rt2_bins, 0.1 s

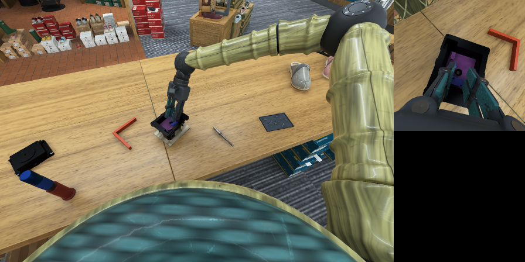R 616 142 97, -41 26 -87, 56 83 -1, 27. Base. Camera 122 4 659, 59 3 -81, 6 -100 0

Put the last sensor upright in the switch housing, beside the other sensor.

0 128 128 128 128 128 128 219 128 128 128
